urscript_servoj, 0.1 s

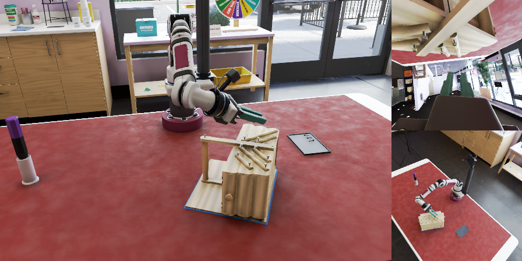R joints 6 56 63 16 117 30, 455 152 211, -27 85 -45, -95 -17 25, 13. Camera 1202 -152 570, -88 15 -45, 18 98 -2
servoj([0.1040, 0.9825, 1.1008, 0.2729, 2.0485, 0.5250])
rq_move(214)

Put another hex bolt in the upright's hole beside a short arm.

servoj([-0.0535, 0.9558, 1.0827, 0.1526, 2.0044, 0.7565])
